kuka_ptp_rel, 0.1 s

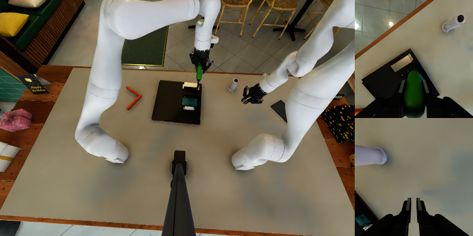R joints -10 30 16 122 -39 40 21, 407 -382 78, 5 27 -96, -59 -77 -25, 11. L joints 36 44 -14 58 7 75 -11, 505 -89 219, 1 -7 -100, -58 -81 5, 32. Camera -97 3 805, 45 2 -89, 5 -100 0

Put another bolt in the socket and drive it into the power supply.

R: PTP_REL {A1 0.05, A2 0.38, A3 2.99, A4 -0.27, A5 0.35, A6 0.15, A7 -3.84}
L: PTP_REL {A1 0.64, A2 1.77, A3 0.47, A4 -3.54, A5 0.45, A6 2.07, A7 -0.01}
L: GRIP(21.7)
